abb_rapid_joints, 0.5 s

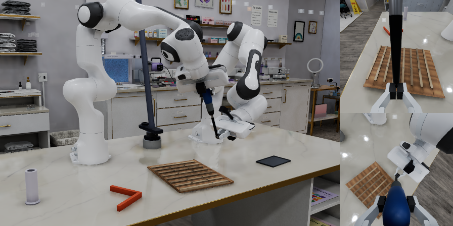R joints 9 -3 16 123 43 64 -129, 497 -42 348, -23 56 -79, 76 61 22, 34. L joints -35 30 61 135 82 32 34, 495 39 160, 0 -89 -46, -100 0 0, 2. Camera 1574 -923 509, -82 54 -17, 55 84 1
T_ROB_R: MoveAbsJ [9.2,-2.7,16.1,123.3,42.6,64.0,-128.8], vmax, fine, tool0;
T_ROB_R: g_MoveTo 34.2;
T_ROB_L: MoveAbsJ [-34.6,30.5,61.4,135.4,82.3,31.9,33.5], vmax, fine, tool0;
T_ROB_L: g_MoveTo 1.9;

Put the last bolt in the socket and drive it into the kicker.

T_ROB_R: MoveAbsJ [9.2,-2.7,16.1,123.4,42.7,63.9,-128.8], vmax, fine, tool0;
T_ROB_R: g_MoveTo 0.4;
T_ROB_L: MoveAbsJ [-34.7,30.4,61.5,135.4,82.4,32.0,33.5], vmax, fine, tool0;
T_ROB_L: g_MoveTo 19.9;
